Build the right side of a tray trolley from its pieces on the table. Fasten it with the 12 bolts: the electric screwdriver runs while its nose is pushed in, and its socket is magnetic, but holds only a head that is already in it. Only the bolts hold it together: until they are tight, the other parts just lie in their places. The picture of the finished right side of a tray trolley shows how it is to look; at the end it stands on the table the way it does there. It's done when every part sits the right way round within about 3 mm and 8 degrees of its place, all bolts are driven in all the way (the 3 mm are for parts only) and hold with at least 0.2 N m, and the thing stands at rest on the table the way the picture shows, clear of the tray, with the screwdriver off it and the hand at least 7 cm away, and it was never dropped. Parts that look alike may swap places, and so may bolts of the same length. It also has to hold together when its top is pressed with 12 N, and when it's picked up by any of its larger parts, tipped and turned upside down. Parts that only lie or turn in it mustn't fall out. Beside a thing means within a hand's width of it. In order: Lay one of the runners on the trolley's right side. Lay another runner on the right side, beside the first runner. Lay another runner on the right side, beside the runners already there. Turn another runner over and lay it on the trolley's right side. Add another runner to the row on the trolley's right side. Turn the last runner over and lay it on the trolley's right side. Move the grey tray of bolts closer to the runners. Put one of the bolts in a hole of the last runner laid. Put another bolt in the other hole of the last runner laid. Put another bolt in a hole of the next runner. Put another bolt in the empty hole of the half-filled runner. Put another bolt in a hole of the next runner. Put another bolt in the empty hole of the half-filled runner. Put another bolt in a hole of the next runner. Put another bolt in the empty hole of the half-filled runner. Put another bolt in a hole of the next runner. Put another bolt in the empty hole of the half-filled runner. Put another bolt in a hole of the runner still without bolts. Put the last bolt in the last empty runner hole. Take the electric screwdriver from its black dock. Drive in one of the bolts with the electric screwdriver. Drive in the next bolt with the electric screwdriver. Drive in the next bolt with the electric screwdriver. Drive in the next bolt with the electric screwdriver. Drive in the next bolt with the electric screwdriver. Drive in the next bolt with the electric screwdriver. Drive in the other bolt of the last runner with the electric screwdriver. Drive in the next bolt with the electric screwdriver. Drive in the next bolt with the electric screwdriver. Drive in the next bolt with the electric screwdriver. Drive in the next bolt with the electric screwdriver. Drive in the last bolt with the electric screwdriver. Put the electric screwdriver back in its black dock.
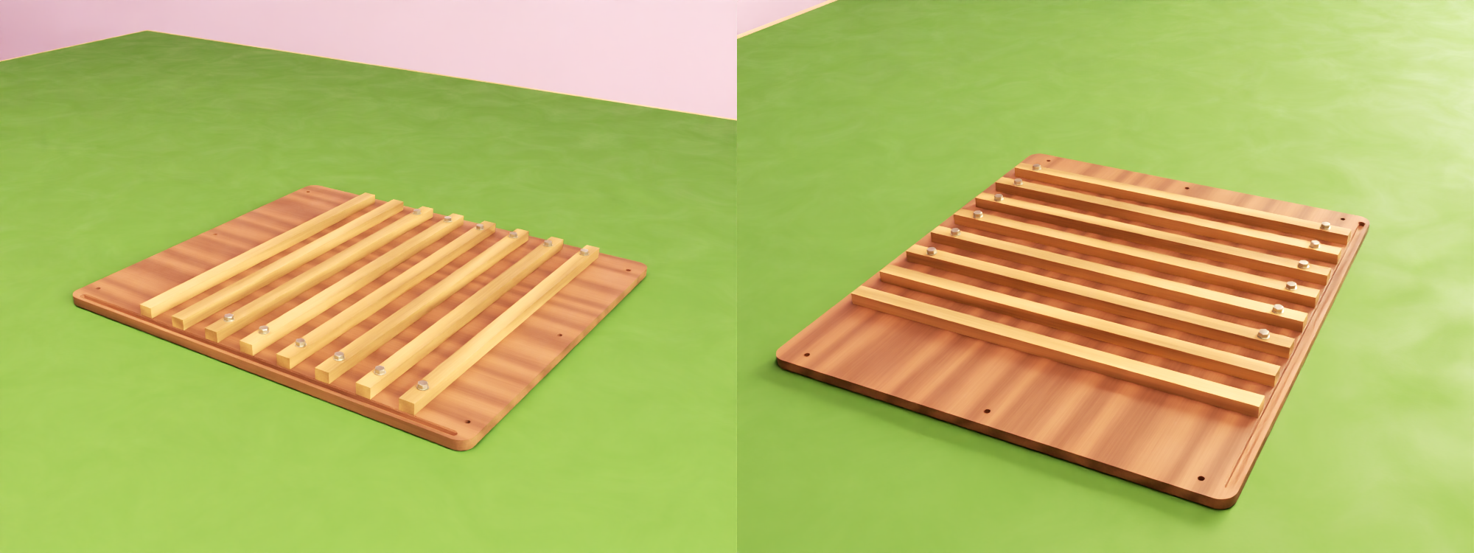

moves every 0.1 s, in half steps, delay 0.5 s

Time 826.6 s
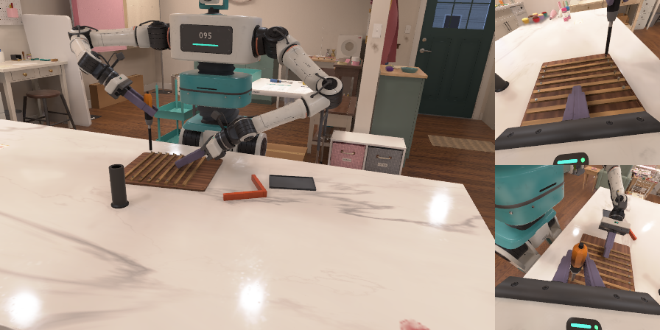C521 R421580580579562502502500400027e337523644 L445615546416553513516500599000e569551554

hold
hold
hold
hold
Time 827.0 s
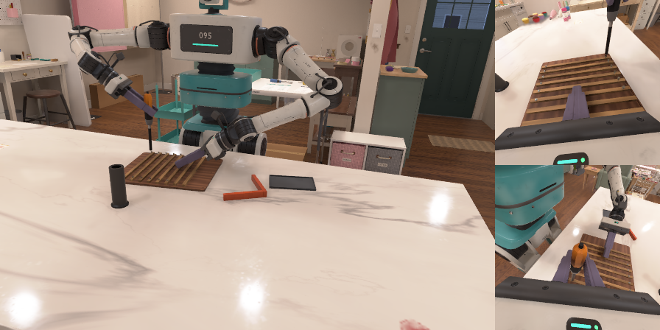C521 R421580580579562502502500400027e337523644 L445615546416553513516500599000e569551554

hold
hold
hold
hold
hold
